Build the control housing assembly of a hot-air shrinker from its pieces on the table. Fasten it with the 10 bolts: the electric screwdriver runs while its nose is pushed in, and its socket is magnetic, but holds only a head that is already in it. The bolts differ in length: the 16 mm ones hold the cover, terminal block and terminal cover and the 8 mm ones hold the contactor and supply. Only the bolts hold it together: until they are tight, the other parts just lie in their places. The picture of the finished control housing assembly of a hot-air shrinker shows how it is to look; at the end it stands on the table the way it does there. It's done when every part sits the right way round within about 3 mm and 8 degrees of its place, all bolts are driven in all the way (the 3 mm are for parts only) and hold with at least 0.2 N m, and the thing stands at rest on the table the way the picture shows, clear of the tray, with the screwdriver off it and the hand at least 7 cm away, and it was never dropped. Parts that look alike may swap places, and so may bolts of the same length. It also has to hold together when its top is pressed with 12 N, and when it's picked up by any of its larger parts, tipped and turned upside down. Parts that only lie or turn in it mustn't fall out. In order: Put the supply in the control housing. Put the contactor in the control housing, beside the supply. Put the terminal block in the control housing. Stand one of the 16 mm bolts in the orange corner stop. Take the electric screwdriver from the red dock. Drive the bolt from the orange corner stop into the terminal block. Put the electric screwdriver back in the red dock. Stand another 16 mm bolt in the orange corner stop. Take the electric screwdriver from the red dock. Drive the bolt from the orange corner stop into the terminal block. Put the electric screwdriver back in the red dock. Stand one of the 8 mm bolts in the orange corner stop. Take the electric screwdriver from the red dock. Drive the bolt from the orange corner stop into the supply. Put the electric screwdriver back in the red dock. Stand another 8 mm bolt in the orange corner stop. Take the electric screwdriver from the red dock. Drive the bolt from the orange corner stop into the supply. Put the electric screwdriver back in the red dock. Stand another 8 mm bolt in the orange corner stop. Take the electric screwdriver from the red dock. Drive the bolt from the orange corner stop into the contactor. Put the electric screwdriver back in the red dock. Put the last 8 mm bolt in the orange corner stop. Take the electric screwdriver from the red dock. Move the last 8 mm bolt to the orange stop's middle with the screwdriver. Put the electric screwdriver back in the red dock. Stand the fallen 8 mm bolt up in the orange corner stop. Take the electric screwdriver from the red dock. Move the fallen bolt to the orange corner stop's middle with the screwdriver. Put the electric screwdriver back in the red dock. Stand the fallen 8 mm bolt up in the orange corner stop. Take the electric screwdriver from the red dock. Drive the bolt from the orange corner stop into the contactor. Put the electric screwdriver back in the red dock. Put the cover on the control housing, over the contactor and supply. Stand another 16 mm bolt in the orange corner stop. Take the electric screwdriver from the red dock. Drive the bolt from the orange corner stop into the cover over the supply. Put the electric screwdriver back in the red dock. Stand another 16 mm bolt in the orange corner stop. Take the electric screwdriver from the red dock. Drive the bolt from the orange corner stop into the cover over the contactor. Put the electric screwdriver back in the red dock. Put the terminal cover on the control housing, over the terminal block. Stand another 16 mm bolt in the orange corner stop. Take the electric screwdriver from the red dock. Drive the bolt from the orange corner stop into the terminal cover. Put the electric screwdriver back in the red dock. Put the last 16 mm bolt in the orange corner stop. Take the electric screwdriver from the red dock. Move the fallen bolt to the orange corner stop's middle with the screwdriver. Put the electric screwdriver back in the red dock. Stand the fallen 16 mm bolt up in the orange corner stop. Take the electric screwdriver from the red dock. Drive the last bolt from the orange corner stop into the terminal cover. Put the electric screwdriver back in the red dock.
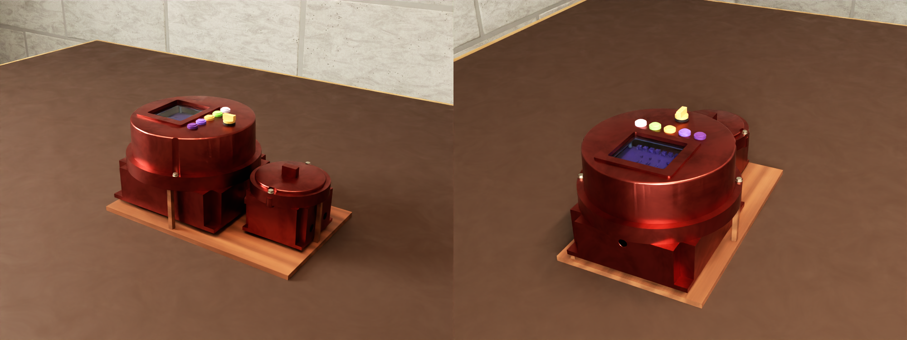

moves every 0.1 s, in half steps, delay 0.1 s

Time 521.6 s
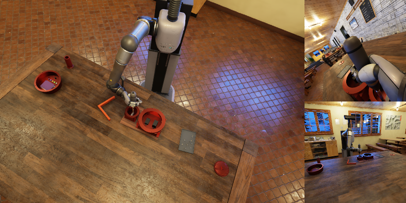C558 R507748401598519502501502400000t515545599i517548605m503541601r489545602e489676442

Rr501497499
R501504502
R501506502r500499500
hold
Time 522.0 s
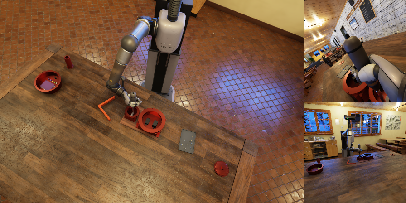C558 R507749401598519502501502400000t515544599i517548604m503541601r490543601e489676442

hold
hold
hold
hold
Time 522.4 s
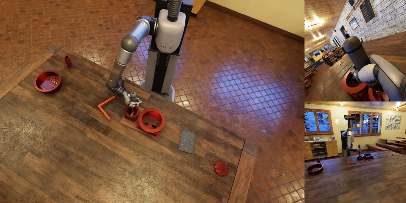C558 R507749401598519502501502400000t515544599i517548604m503541601r490544601e489677442

hold
hold
hold
R503506501
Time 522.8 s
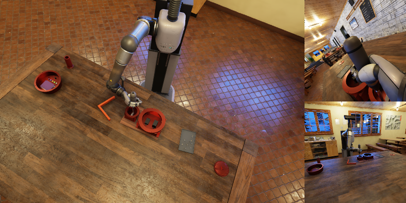C558 R507749401598519502501502400000t515544599i517548604m503541601r490544601e489677442

hold
R501504502
hold
R501504502
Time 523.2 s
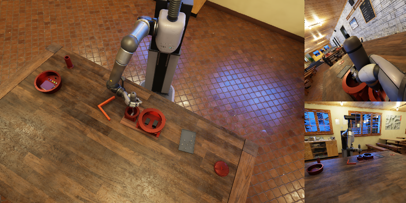C558 R507749401598519502501502400000t515544599i517548605m503541601r490544601e489677442

hold
Rt504517489
Ri500479489
R503506501
